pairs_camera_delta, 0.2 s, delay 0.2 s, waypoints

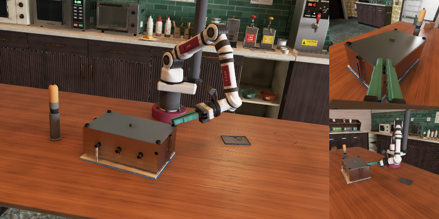R 41 42 1208, -92 29 -26, -35 -34 87, 6. Camera 1355, 8 -93 -35

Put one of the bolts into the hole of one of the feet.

position x=+0 y=+1 z=+0 grip=-6
